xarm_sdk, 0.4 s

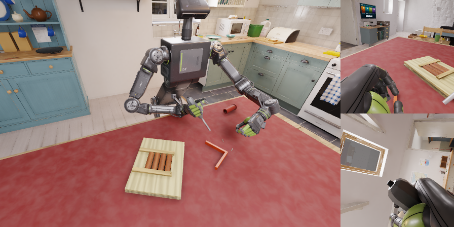R 403 -98 272, 46 60 65, 71 -69 13, 0, tips 16 40 122, 17 68 124, 6 43 77, -10 38 74, -22 36 71. L 549 18 146, -39 -60 -70, -68 70 -22, 3, tips 17 -34 106, 19 -60 108, 6 -44 74, -10 -40 66, -21 -39 59. Base. Camera 947 -560 681, -72 37 -58, 43 90 3
right.set_servo_cartesian([402.6, -97.8, 271.7, 11.1, -48.2, -142.4])
right.set_gripper_position(1)
right.move_thumb(15.5, 40.3, 121.7)
right.move_index(16.6, 68.0, 123.8)
right.move_middle(5.8, 42.9, 77.4)
right.move_ring(-9.8, 37.9, 74.4)
right.move_little(-22.0, 35.5, 70.9)
left.set_servo_cartesian([549.2, 17.8, 145.9, -162.9, -42.8, -147.5])
left.set_gripper_position(23)
left.move_thumb(17.2, -34.2, 106.3)
left.move_index(18.6, -60.1, 108.4)
left.move_middle(6.4, -43.5, 74.0)
left.move_ring(-9.6, -40.1, 65.5)
left.move_little(-21.5, -38.9, 59.2)
base.move(0.0, 0.0, 0.0)

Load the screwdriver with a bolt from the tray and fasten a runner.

right.set_servo_cartesian([402.8, -97.5, 272.5, 11.2, -48.4, -142.5])
right.set_gripper_position(4)
right.move_thumb(16.1, 44.3, 120.8)
right.move_index(16.5, 67.5, 123.7)
right.move_middle(5.9, 42.1, 73.0)
right.move_ring(-9.9, 40.8, 65.4)
right.move_little(-20.7, 39.1, 59.8)
left.set_servo_cartesian([549.2, 18.0, 145.9, -162.9, -42.8, -147.4])
left.move_thumb(17.4, -35.0, 106.4)
left.move_middle(6.3, -43.7, 73.5)
left.move_ring(-9.6, -40.1, 65.6)
left.move_little(-21.4, -38.9, 59.1)
base.move(0.0, -13.5, 0.0)
